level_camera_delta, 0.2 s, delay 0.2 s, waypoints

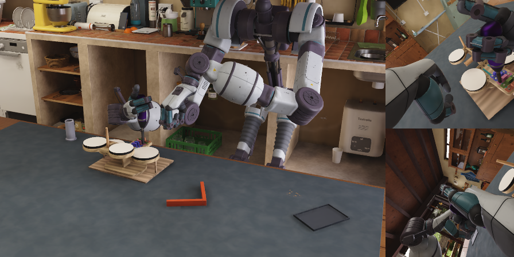R -128 522 1636, 93 -35 -9, -14 -12 -98, 0, tips 90 115 98, 31 48 96, 8 39 78. L -69 612 1553, 0 100 0, 62 0 79, 0, tips 24 -44 134, 27 -72 135, 9 -54 93. Base. Camera 1547, 0 37 93, 100 0 0

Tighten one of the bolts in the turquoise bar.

R503500497500502502500t493503501i500501495m500503495 L500499501499501500500t500500499i500501500m500500500 B500500500
